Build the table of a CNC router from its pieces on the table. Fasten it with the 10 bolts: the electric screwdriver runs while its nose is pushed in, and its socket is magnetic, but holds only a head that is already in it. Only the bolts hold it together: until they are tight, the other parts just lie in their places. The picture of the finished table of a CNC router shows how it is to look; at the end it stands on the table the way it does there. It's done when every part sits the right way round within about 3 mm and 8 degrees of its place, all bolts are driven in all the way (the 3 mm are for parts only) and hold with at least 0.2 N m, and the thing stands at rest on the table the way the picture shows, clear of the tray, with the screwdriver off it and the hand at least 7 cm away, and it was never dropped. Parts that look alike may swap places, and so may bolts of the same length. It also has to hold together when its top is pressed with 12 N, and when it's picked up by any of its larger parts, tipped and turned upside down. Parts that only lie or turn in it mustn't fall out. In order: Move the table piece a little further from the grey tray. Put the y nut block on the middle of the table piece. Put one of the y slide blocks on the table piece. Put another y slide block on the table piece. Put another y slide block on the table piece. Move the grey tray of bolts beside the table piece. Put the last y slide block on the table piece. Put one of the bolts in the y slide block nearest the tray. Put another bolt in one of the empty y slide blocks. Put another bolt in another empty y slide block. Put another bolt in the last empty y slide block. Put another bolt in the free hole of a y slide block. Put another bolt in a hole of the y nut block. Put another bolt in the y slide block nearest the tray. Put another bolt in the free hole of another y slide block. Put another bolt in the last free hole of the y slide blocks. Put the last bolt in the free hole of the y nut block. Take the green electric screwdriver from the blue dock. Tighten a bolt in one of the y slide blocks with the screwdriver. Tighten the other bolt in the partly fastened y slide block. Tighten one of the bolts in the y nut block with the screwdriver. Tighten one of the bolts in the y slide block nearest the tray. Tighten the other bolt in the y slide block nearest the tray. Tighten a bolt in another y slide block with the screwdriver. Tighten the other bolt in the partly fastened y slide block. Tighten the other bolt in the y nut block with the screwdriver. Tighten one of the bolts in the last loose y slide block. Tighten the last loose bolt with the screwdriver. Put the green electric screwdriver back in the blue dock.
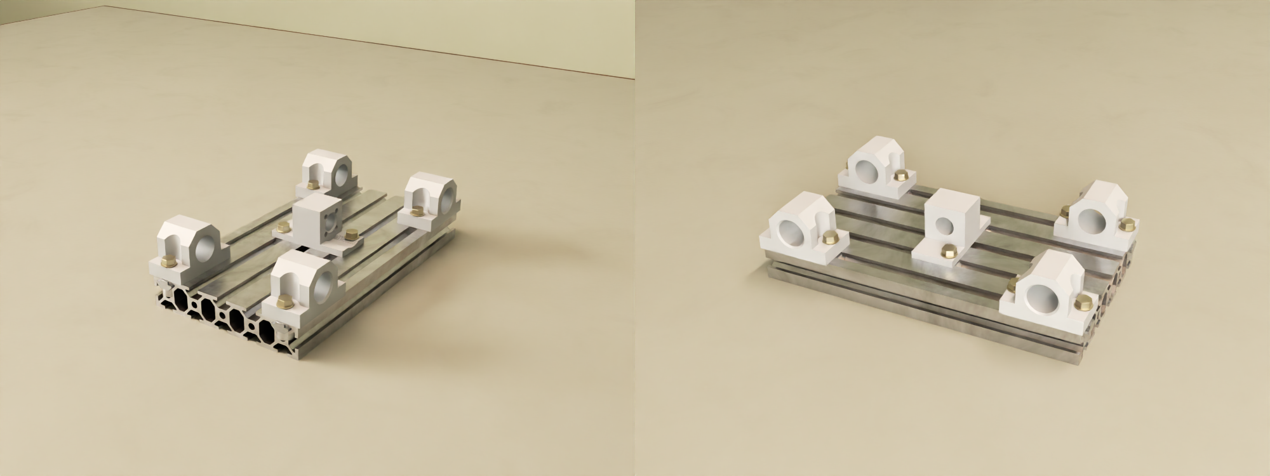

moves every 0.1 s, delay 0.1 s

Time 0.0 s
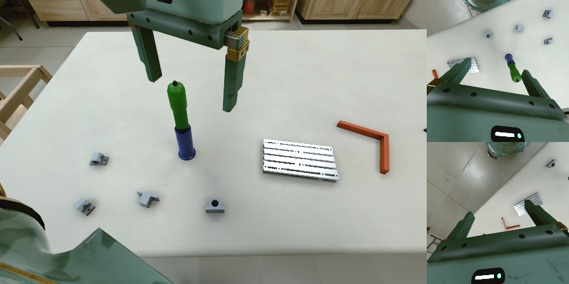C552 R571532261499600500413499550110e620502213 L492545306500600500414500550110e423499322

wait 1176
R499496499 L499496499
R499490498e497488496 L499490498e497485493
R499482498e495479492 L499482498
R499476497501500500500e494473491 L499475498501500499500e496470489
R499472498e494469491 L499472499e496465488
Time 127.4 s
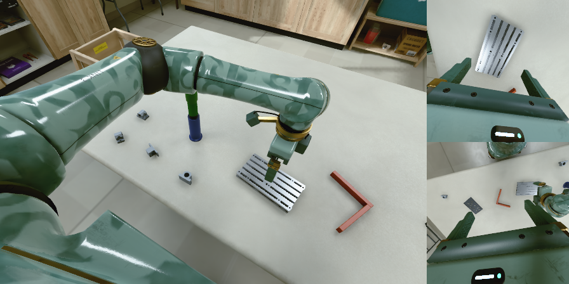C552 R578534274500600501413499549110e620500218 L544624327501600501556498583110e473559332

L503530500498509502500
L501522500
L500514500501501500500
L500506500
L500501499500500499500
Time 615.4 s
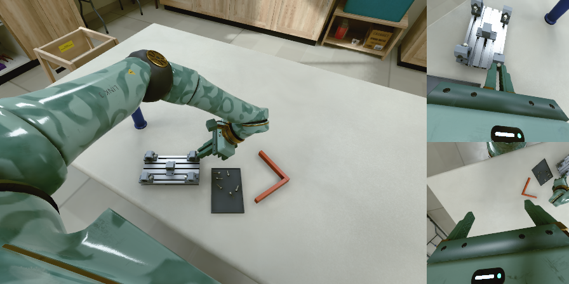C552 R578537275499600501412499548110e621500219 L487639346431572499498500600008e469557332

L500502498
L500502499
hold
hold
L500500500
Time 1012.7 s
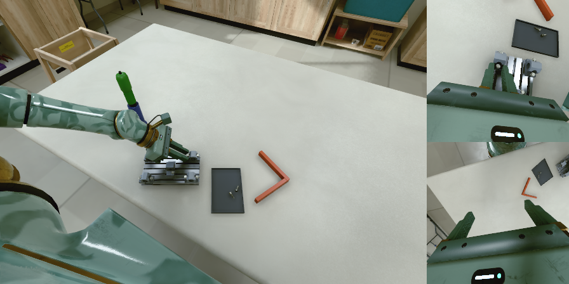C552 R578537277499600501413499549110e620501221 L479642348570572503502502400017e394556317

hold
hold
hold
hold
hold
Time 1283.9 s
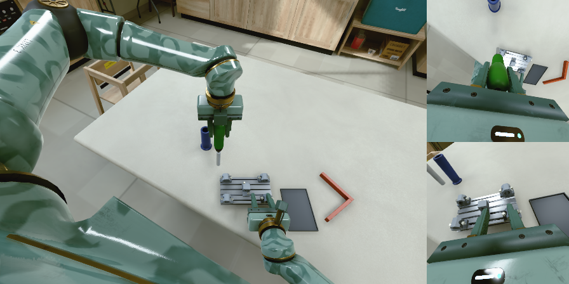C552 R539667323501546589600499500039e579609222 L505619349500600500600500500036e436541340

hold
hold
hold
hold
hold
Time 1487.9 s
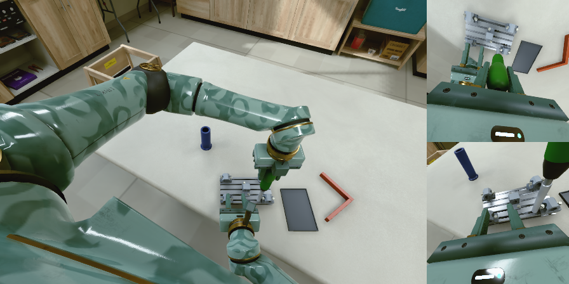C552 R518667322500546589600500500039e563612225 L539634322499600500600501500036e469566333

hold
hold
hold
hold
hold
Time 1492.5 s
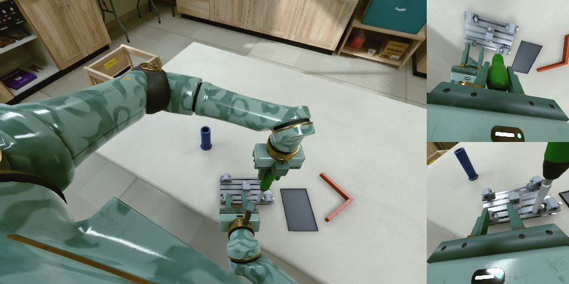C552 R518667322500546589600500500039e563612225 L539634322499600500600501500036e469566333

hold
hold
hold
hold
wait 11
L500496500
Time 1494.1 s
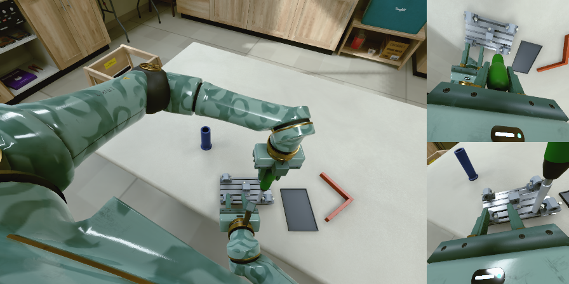C552 R518667322500546589600500500039e563612225 L539634322499600500600501500036e469566333

L500490500
L500484499
L500481499
L504480500
L514487500
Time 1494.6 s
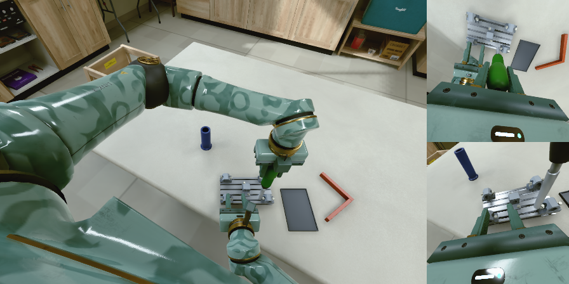C552 R518667322500546589600500500039e563612225 L539628322500600501600500500036e469562334

L525494500
L529499500
L526499501
L520499501
L513499500
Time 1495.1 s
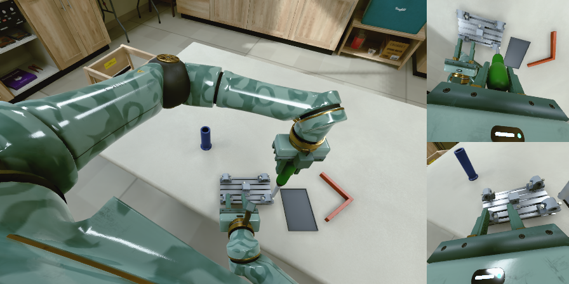C552 R518667322500546589600500499039e563612225 L552625323499600500600501500036e481560330

L507499499
L502499500
hold
hold
hold
hold
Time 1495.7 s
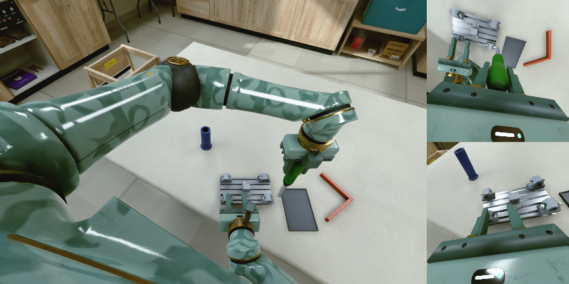C552 R518667322500546589600500500039e563612225 L555625322500600500600500500036e483560329

hold
hold
hold
hold
hold
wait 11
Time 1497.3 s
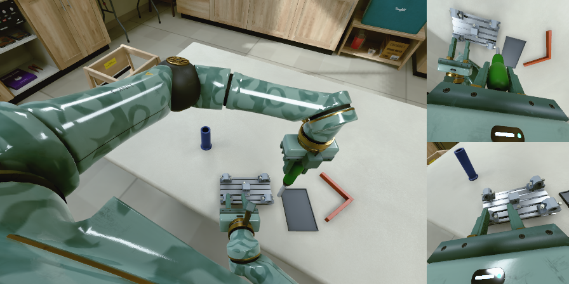C552 R518667322500546589600500500039e563612225 L555625323499600500600501500036e483560329

hold
hold
hold
hold
hold
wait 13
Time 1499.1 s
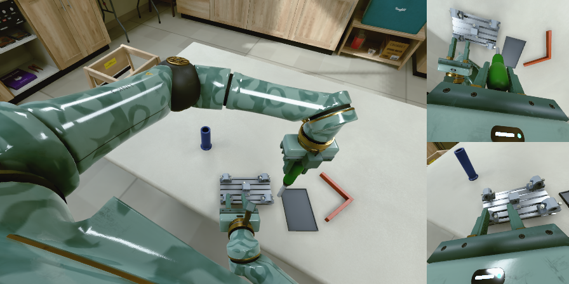C552 R518667322500546589600500500039e563612225 L555625323499600500600501500036e483560329

hold
hold
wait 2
R501499499
R503493499
R512490500
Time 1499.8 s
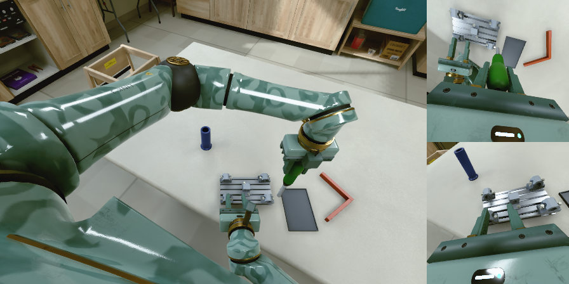C552 R519667322501546589600500499039e564612225 L555625323499600500600501500036e483560329

R525494499
R534497500
R539498501
R535500502
R526502501
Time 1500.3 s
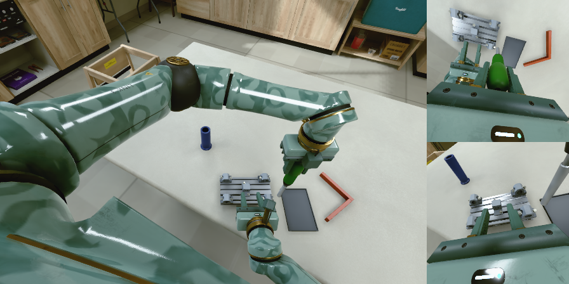C552 R535664322501547588600499500039e577610222 L555625323500600500600500500036e483560329

R516504500
R505507500
R499506499
R498502499
hold
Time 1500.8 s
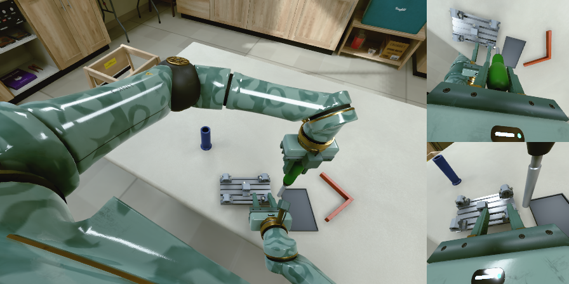C552 R540666322501547588600500500039e579609221 L555625322499600500600501500036e483560329

R500500500
hold
hold
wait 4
R499501499
hold
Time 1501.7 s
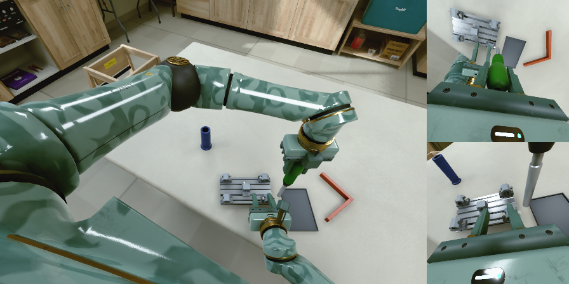C552 R540667322501546589600499500039e579609221 L555625322499600500600501500036e483560329

hold
hold
hold
hold
hold
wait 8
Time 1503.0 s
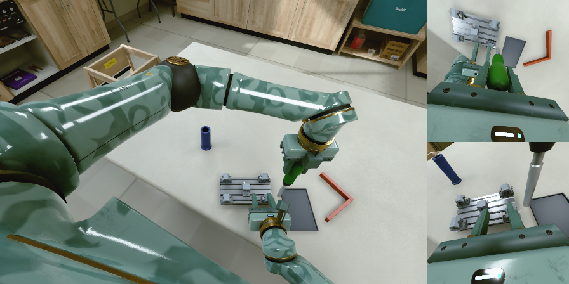C552 R540667322501546589600499500039e578609221 L555625322499600500600501500036e483560329

hold
hold
hold
hold
hold
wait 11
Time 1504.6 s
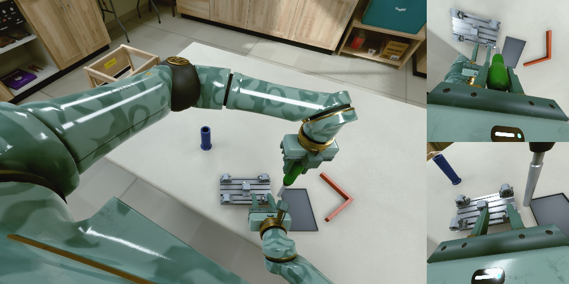C552 R540667322501546589600499500039e578609221 L555625322499600500600501500036e483560329

hold
hold
hold
hold
hold
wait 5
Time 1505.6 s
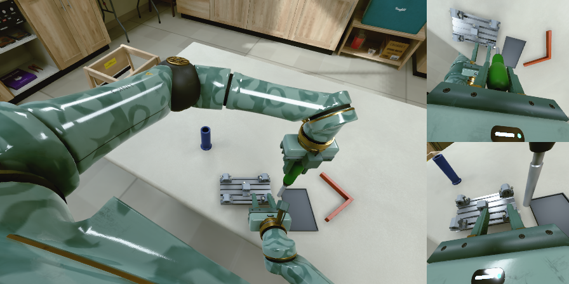C552 R540667322501546589600499500039e578609221 L555625322499600500600501500036e483560329

hold
hold
hold
hold
hold
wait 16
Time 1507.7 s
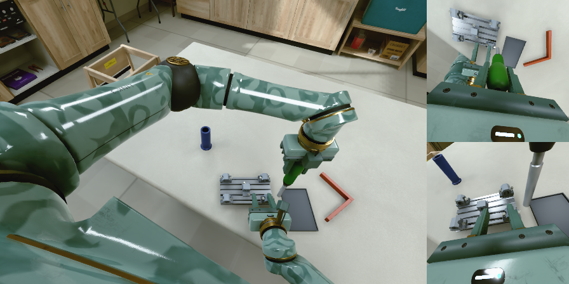C552 R540667322501546589600499500039e578609221 L555625322499600500600501500036e483560329

hold
hold
hold
hold
hold
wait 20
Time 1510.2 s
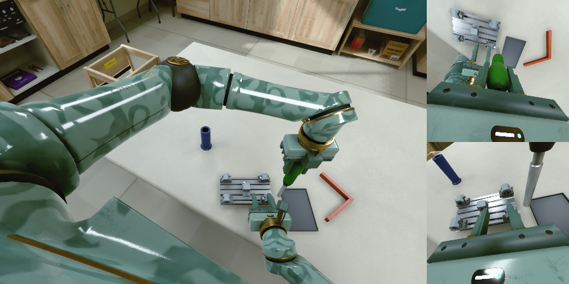C552 R540667322501546589600499500039e578609221 L555625322499600500600501500036e483560329

hold
hold
hold
hold
hold
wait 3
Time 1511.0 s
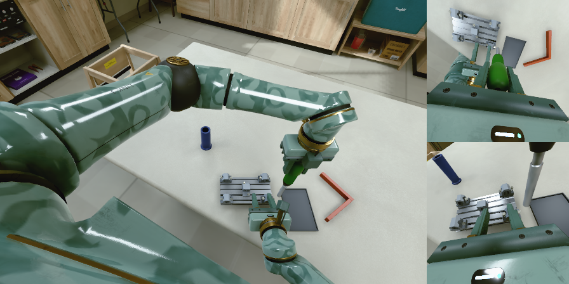C552 R540667322501546589600499500039e578609221 L555625322499600500600501500036e483560329

hold
hold
hold
hold
hold
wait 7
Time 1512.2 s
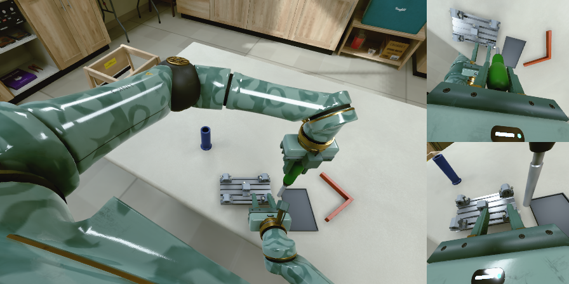C552 R540667322501546589600499500039e578609221 L555625322499600500600501500036e483560329

hold
hold
hold
hold
hold
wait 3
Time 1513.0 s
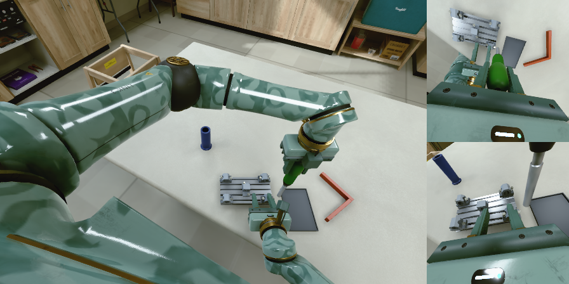C552 R540667322501546589600499500039e578609221 L555625322499600500600501500036e483560329

hold
hold
hold
hold
hold
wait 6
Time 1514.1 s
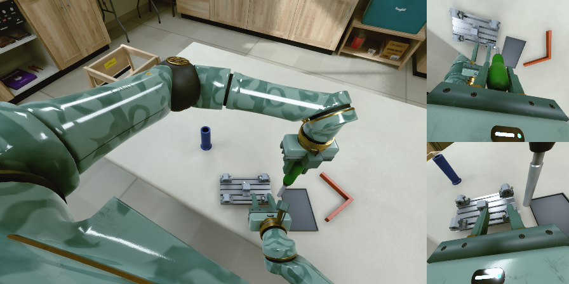C552 R540667322501546589600499500039e578609221 L555625322499600500600501500036e483560329

hold
hold
hold
hold
hold
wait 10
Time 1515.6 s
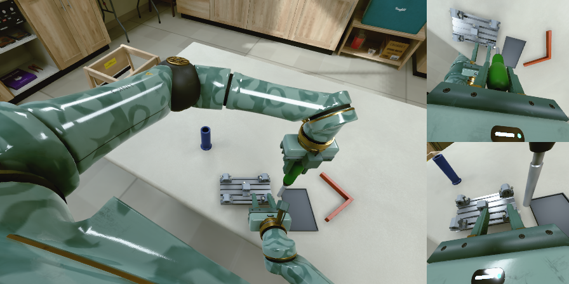C552 R540667322501546589600499500039e578609221 L555625322499600500600501500036e483560329

hold
hold
hold
hold
hold
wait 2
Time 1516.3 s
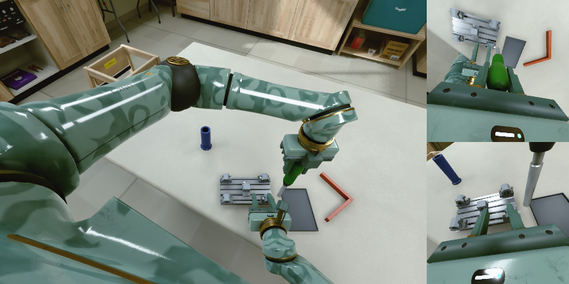C552 R540667322501546589600499500039e578609221 L555625322499600500600501500036e483560329

hold
hold
hold
hold
hold
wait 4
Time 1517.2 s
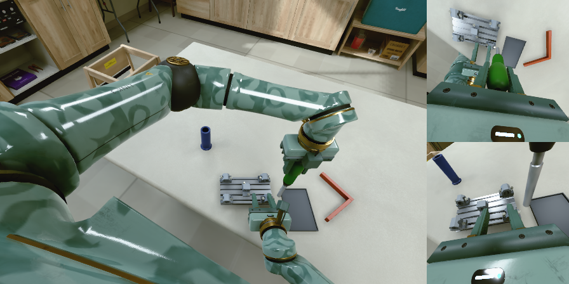C552 R540667322501546589600499500039e578609221 L555625322499600500600501500036e483560329

hold
hold
hold
hold
hold
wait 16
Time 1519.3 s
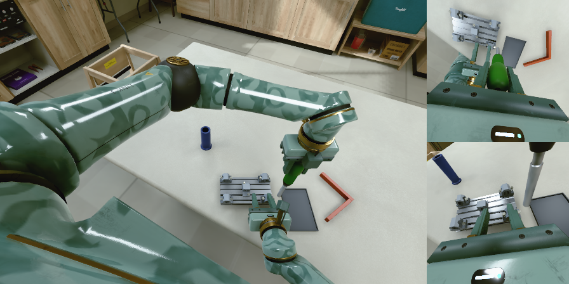C552 R540667322501546589600499500039e578609221 L555625322499600500600501500036e483560329

hold
hold
hold
hold
hold
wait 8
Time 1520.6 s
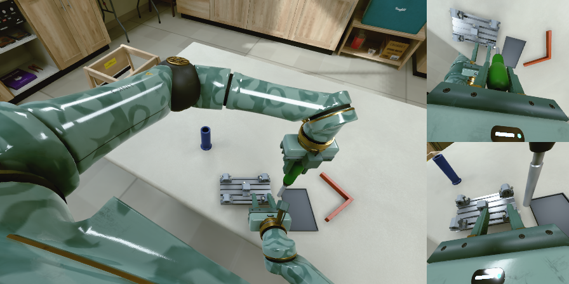C552 R540667322501546589600499500039e578609221 L555625322499600500600501500036e483560329

hold
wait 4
L498500499
L494502498
L492504498
L492505499
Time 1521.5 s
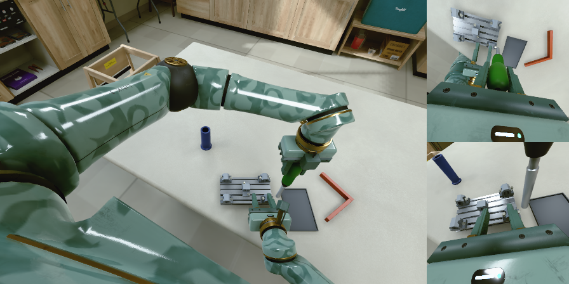C552 R540667322501546589600499500039e578609221 L553626322500600501600500500036e482561330

L494505499
L497505499
L499504500
hold
hold
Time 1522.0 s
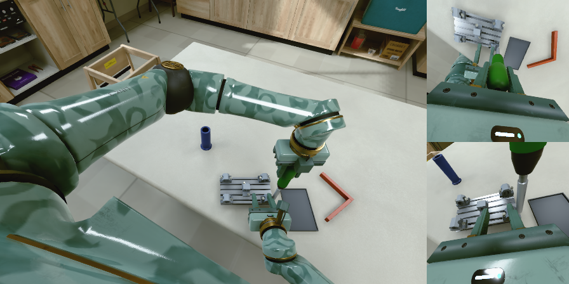C552 R540667322501546589600499500039e578609221 L551629322499600500600501500036e480563330

hold
hold
hold
hold
hold
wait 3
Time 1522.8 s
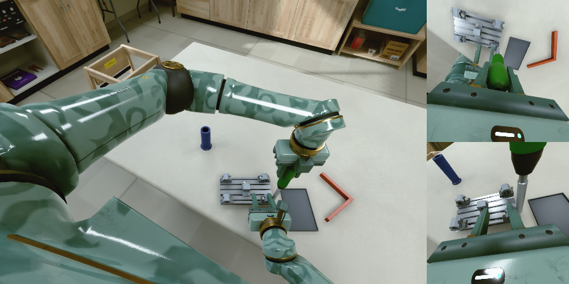C552 R540667322501546589600499500039e578609221 L551629322499600500600501500036e480563330

hold
hold
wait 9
L500500499
L500502499
L500502500
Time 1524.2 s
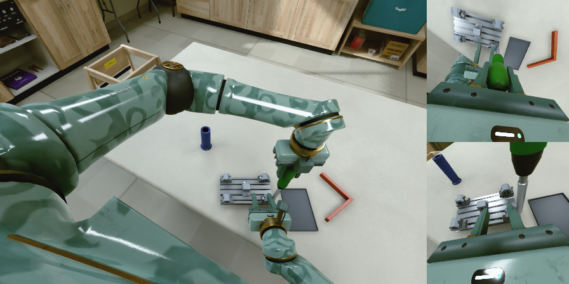C552 R540667322501546589600499500039e578609221 L551630322499600501600501500036e480563330

L500502500
hold
L500502499
hold
L500502500
hold
L499502501
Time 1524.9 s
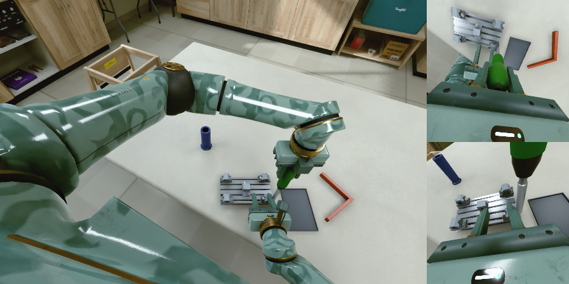C552 R540667322501546589600499500039e579609221 L552630322499600501600501500036e480563330

hold
L499501502
hold
L499502501
hold
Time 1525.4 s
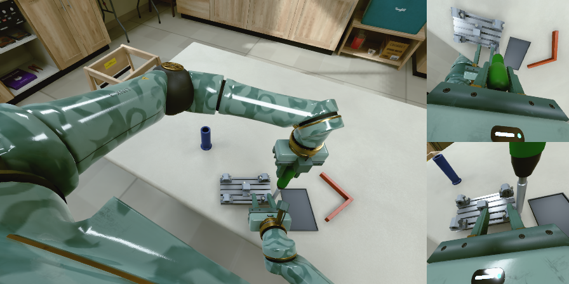C552 R540667322501546589600499500039e579609222 L551630322500600500600500500036e480563330

L500503500
L500504500
L499505500
hold
R500501500
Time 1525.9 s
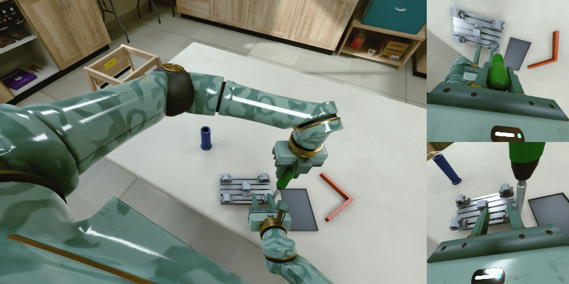C552 R540667323501546589600499500039e579609222 L551631322499600500600501500036e480564330

hold
hold
L500501500
L500500500
hold
hold
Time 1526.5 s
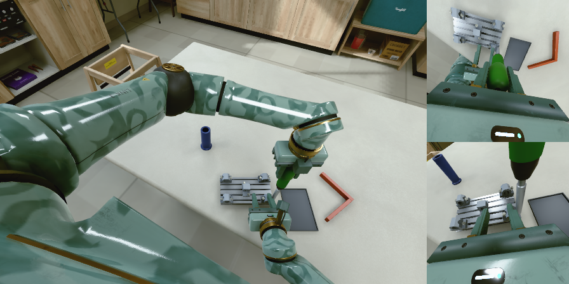C552 R540667323501546589600499500039e579609222 L551631322499600500600501500036e480564330

hold
hold
hold
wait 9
L500502500
L500504500
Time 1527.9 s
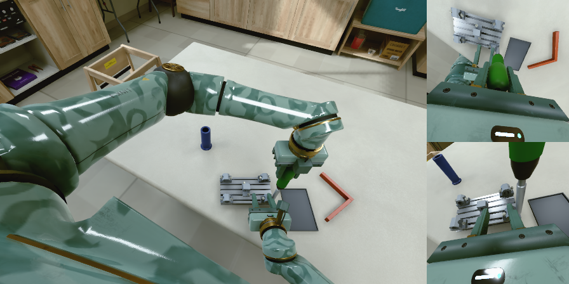C552 R540667322501546589600499500039e579609222 L551631322499600500600501500036e480564330

L500505500
L500505500
hold
hold
hold
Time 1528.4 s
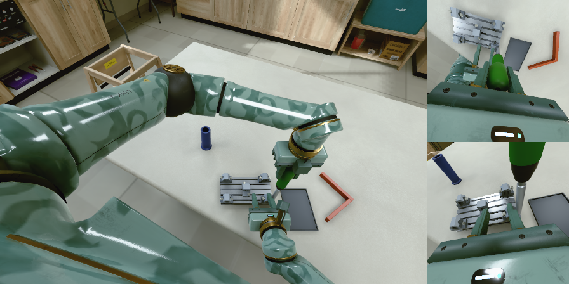C552 R540667323501546589600499500039e579609222 L551632322499600500600501500036e480564329

hold
hold
hold
hold
hold
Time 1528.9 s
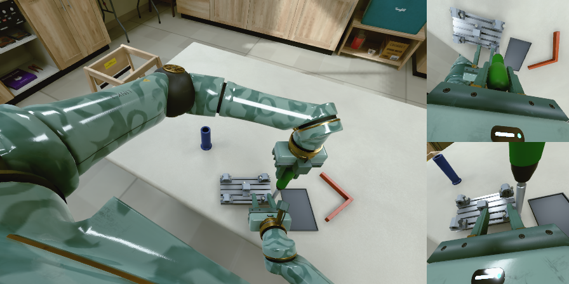C552 R540667323501546589600499500039e579609222 L551632322499600500600501500036e480564329

hold
hold
hold
hold
hold
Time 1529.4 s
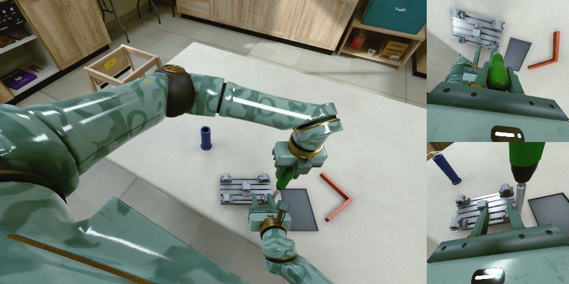C552 R540667323501546589600499500039e579609222 L551632322499600500600501500036e480564329

hold
hold
hold
L500503500
hold
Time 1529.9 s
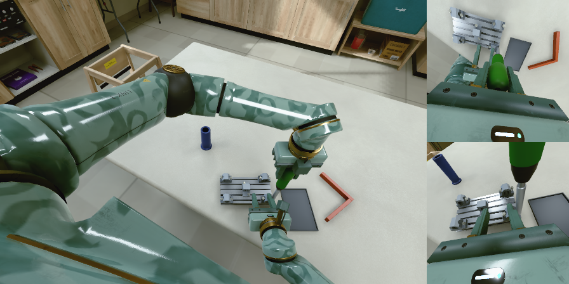C552 R540667323501546589600499500039e579609222 L551632322499600500600501500036e480564329

hold
L500503500
hold
hold
L500503500
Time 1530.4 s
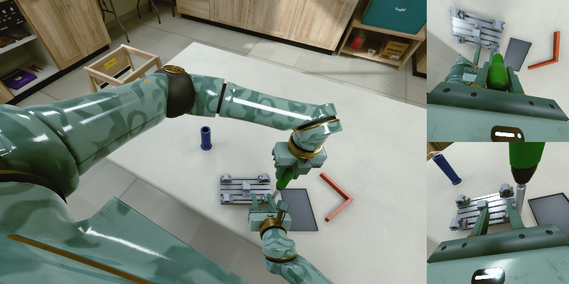C552 R540667323501546589600499500039e579609222 L551632322499600500600501500036e480564329

hold
hold
L500503500
hold
hold
